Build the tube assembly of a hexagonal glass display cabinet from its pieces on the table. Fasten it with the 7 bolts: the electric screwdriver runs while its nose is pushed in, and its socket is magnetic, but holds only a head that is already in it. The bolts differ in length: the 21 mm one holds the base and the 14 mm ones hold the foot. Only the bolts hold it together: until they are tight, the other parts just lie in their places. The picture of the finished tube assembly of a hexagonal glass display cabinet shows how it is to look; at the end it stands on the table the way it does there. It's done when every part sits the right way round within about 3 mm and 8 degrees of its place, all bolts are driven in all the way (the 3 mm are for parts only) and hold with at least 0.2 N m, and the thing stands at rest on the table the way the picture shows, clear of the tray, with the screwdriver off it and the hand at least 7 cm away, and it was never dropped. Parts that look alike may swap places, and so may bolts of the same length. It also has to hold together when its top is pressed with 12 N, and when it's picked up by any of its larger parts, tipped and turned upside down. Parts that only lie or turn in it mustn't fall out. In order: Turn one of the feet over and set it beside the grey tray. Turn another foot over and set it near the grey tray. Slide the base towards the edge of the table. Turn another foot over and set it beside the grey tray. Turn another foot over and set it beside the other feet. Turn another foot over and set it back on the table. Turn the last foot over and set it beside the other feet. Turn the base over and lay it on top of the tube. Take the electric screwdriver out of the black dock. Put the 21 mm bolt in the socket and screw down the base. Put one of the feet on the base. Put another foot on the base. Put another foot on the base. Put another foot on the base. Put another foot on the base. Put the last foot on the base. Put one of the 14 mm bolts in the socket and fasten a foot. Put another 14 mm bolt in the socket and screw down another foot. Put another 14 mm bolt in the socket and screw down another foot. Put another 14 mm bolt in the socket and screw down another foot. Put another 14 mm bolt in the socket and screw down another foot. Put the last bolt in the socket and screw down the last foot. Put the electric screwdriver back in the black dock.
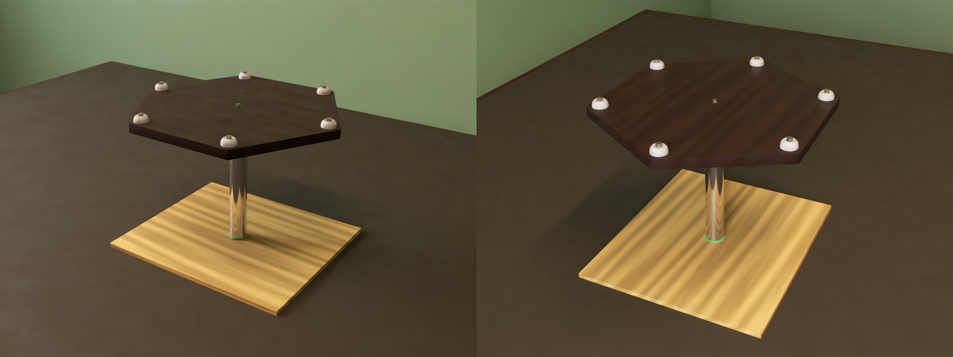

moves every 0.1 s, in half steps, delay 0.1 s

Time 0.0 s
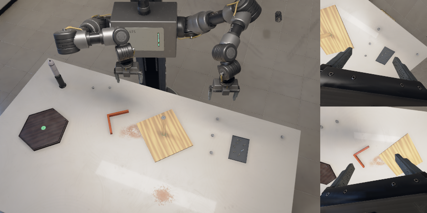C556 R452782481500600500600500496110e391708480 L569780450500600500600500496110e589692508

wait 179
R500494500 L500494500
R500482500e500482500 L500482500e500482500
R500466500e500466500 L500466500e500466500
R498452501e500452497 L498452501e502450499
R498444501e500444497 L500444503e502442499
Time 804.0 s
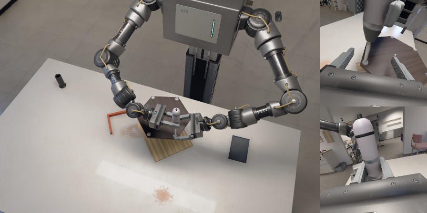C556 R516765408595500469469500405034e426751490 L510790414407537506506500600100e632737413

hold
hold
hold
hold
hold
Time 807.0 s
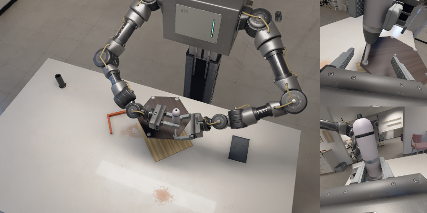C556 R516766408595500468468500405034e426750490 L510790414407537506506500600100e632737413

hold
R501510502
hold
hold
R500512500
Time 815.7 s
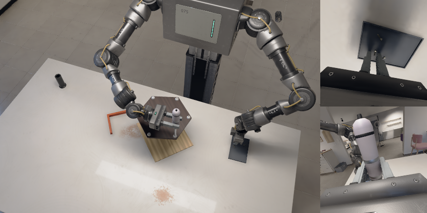C556 R516766408595500468468499405034e426751490 L596848424501600499473500404014e644739419

L499510498
L500510497
L502508499
L500500500
hold
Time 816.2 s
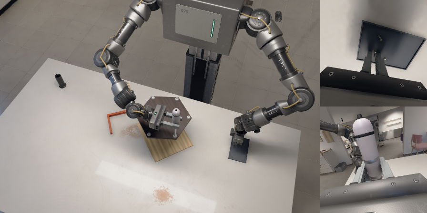C556 R516766408595500468468499405034e426751490 L596849424501600499472500404011e643740420

L499500498500500500503
L499500498500500500503
L499500498500500500503
L502500499500500500497
hold
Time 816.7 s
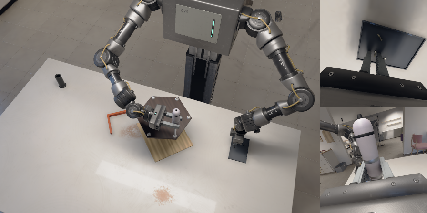C556 R516766408595500468468499405034e426751490 L596849424501600499473500404014e643740420

hold
L500502500500500500497
hold
L499502498500500500497
L499500498
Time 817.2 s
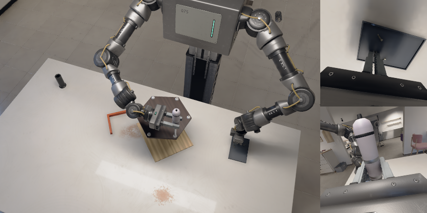C556 R516766408595500468468499405034e426751490 L596849424501600499473499404007e643740420

hold
hold
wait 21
R500510500 L499496498
R500508500 L499490498
R500506500 L497478497
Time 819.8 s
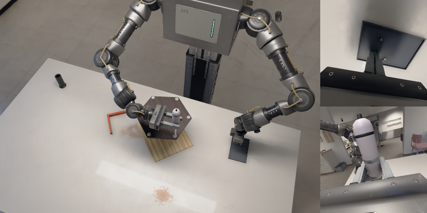C556 R516766408595500468468499405034e426751490 L596849424501600499473499404002e643740420

R503504500501498502500 L496466495501504502500
R503502500500496500500 L488456492499512506500
R501500502500494500500 L479450486499524511500
R501496502500494500500 L465448479497538518500
R504492502500494500500 L457446476494550525500
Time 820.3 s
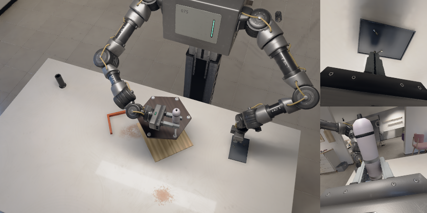C556 R516765408596500471471500404034e426749489 L594840422497600499465498406002e646735419

R504482502 L453448476490556529500
R504468505 L450450479487560531500e530470509
R510452512 L449454485484560531500
R522446524 L450456489481560531500
R536438535 L452460492477558529500
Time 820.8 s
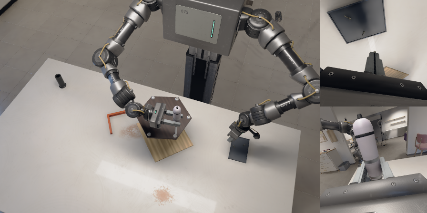C556 R517760409596500473473500404034e425747488 L582827417473596497428478434002e653727420

R550436549 L453460496474558531500
R559442563500502500500 L456462500471556531500
R562454571 L460462504468554531500
R564472577499502498500 L462464510465552530500
R569488583499502498500 L463464515461550531500
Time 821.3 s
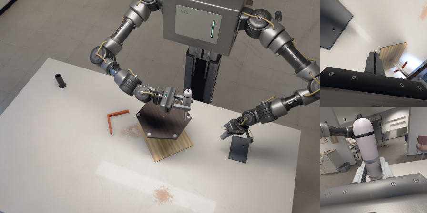C556 R529746421596501472472500404034e422747491 L570818416448585497416448482002e660726425

R572508583 L465468518458548531500
R571524582500502500500 L468472521457546530500e517506517
R563534572500504500500 L472474525454544529500
R550536562 L473474530453542531500
R535532546 L476478537450538530500
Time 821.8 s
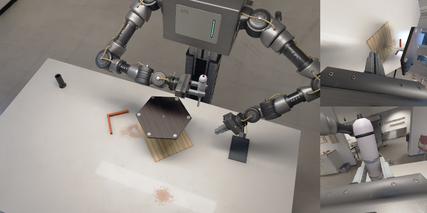C556 R547749440595500469469499405034e427757495 L562810420426568496436432536002e665727430

R524526530 L476478540447536530500
R513516513 L477482542446532528500
R504506505 L478484546444530530500
L482488551443528528500
L486488555441524529500e494538515
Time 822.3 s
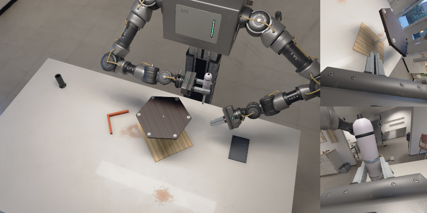C556 R552755447595500469469499405034e431764498 L556805430411545496470447580002e667734435

L487488560441520529500
L488488561443518528500
L484486554452514523500
L478480543461508519500
L473474530474504513500
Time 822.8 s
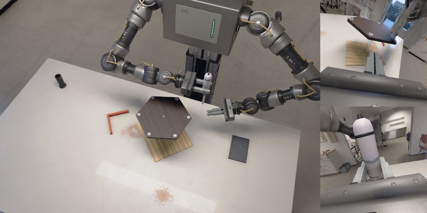C556 R552755447595500469469499405034e431764498 L552802444402521496494487599002e666744439

L471470515487504506500
L474474506
L481482502
L490490500
hold
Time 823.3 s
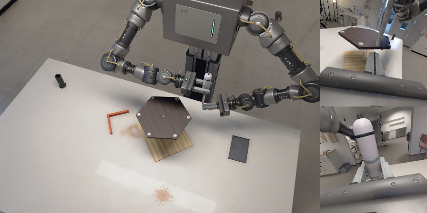C556 R552755447595500469469499405034e431764498 L546796448401515497497499600002e663746438

R501498502
hold
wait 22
L500496503
L500492503
L501490504
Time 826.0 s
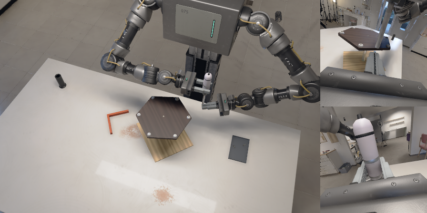C556 R552755447595500469469499405034e431764498 L546795448401515497497499600002e663746438

L501488502
L501488502
L500490500
L501494502
L500494500
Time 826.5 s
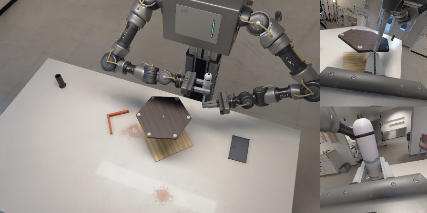C556 R552755447595500469469499405034e431764498 L546792449401515497497499600002e664745438

L500494500
L500494500
L500494500
L500492500
L500490500
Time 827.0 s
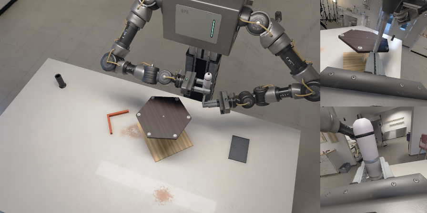C556 R552754447595500469469499405034e431764498 L546791449401515497497499600002e665744438

L498490501
L498490501500500503500
hold
hold
L498494501499500506500
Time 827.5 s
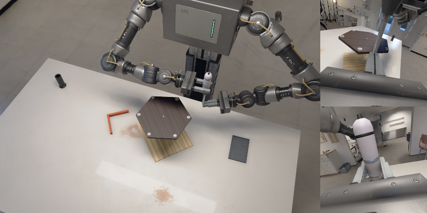C556 R552754447595500469469499405034e431763498 L546790449401515497497499600002e665744438

L498494501499500511500
L497494500499500514500
L497494500500500516500
L497494500498500517500e487520500
L497496500500498516500
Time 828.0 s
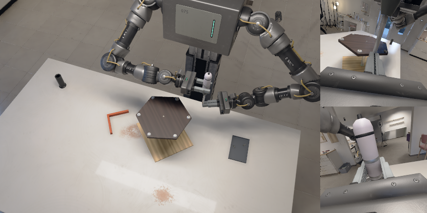C556 R552754447595500469469499405034e431763498 L546790449400506497497499600002e664746439

L497498500500498513500
L498500501
L500504503
L500504500
L500502500
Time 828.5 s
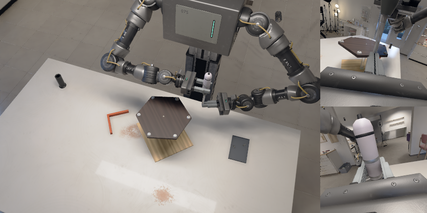C556 R552754447595500469469499405034e431764498 L545790449400499496496499600001e662749439

hold
hold
hold
hold
hold
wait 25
